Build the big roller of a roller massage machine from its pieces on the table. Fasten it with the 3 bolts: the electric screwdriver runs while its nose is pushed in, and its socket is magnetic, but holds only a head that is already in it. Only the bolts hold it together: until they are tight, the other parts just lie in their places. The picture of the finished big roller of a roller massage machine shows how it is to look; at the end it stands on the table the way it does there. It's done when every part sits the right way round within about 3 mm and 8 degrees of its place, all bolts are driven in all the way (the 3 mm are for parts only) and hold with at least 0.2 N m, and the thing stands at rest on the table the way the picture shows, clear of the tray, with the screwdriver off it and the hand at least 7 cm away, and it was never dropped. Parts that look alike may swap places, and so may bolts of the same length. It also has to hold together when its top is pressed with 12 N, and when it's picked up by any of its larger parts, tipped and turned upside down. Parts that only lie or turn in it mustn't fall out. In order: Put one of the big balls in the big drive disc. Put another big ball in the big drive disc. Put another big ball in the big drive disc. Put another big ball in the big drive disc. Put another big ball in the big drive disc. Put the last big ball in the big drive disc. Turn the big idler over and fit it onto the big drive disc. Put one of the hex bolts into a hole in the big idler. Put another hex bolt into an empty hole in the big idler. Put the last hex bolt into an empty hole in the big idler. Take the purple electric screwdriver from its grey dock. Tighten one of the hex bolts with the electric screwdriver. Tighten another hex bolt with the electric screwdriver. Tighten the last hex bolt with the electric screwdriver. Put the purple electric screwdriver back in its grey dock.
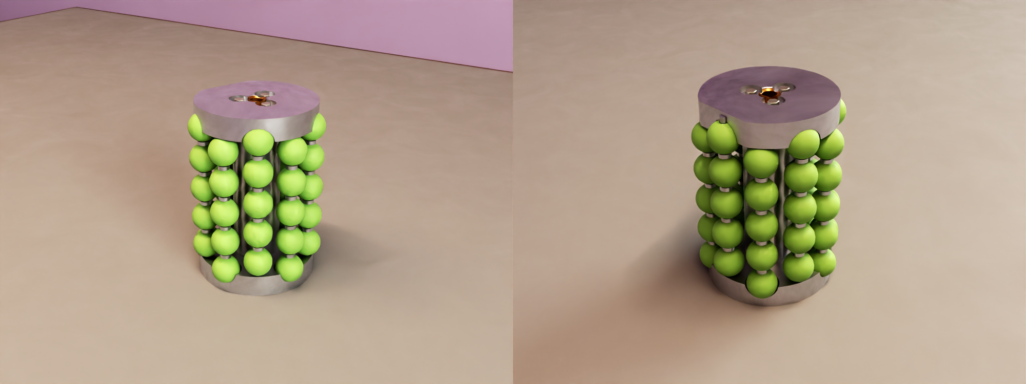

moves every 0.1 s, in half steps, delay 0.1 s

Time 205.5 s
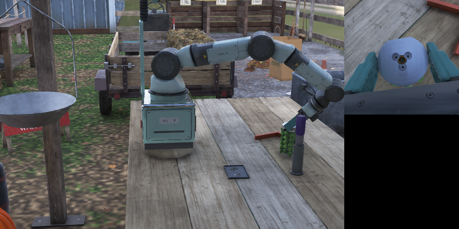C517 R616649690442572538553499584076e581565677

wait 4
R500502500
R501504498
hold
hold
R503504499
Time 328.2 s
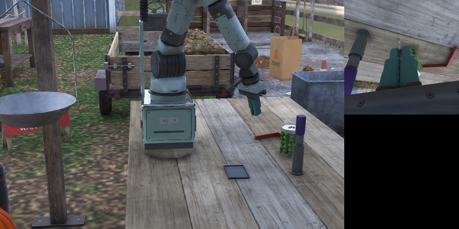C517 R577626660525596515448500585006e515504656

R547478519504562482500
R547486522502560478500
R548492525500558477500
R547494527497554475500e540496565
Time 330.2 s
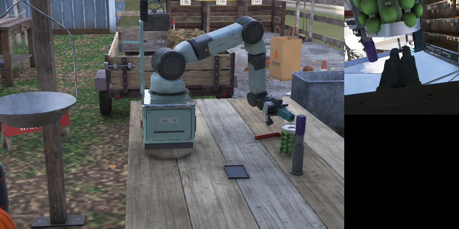C517 R619642690546516412588504547006e575556721

hold
hold
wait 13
R500502500
R500506500
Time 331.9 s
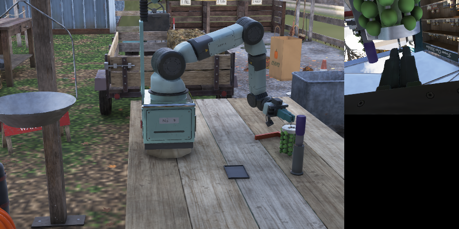C517 R619643690546516412588504547006e575556721

R500508500
R500508500
R501506498
hold
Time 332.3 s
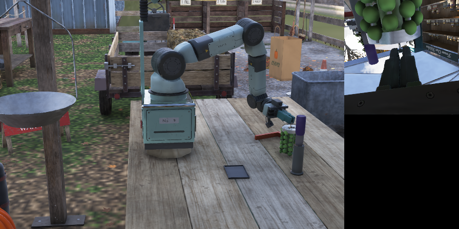C517 R619644690546516412588504547006e576557721

R501502498
R501502498
hold
R501500498
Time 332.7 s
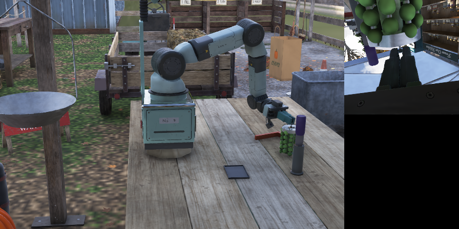C517 R619645690546516412588504547006e576558721

R500500500492500498500
R498500503484500492500
R497502505482500491500
R498502503484500492500
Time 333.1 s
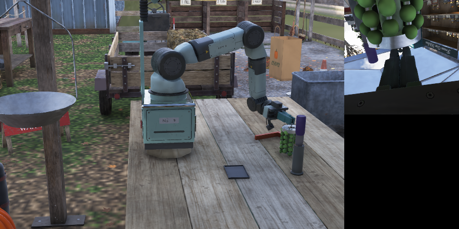C517 R619645690546509412588504547006e576561724

R498502503488500493500
R498502503491500495500
R499504502
R500506500
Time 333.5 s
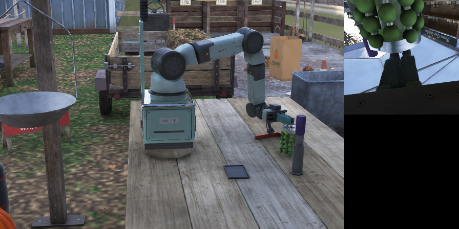C517 R619645691546498411589504546006e576567727

R500506500
R500506500
hold
hold
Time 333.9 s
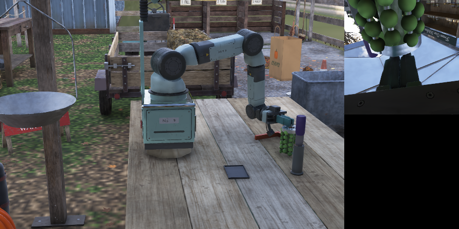C517 R618646691546498411589504546006e576569727

hold
hold
hold
hold
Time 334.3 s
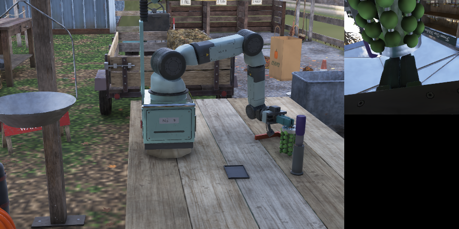C517 R618647691546498411589504546006e576569727

hold
hold
hold
hold
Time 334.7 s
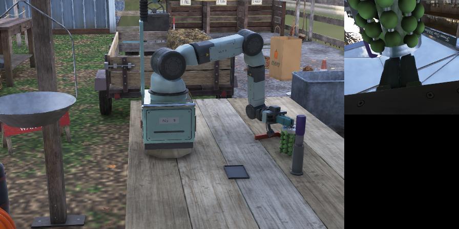C517 R618647691546498411589504546006e576569727

hold
hold
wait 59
R500500500500500500505
hold
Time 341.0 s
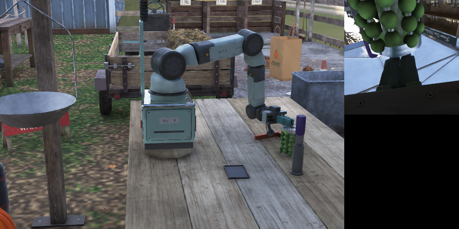C517 R618647691546498411589504546006e576569727

hold
hold
hold
R500492500
R500480500500500500540
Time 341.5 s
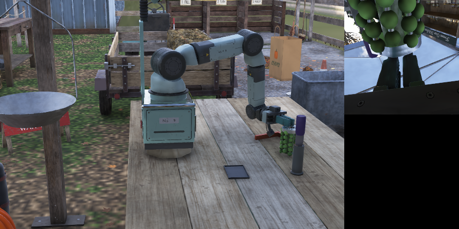C517 R618647691546498411589504546011e576569727

R499466497505492503540
R500456493512480507535e490424475
R502448485519466512500
R500444477526454519500
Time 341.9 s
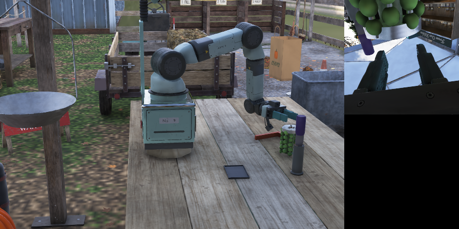C517 R618640690552503415585504553054e575559725

R499446476529448525500
R497448475529446530500
R495450474527448533500
R495452471525450539500
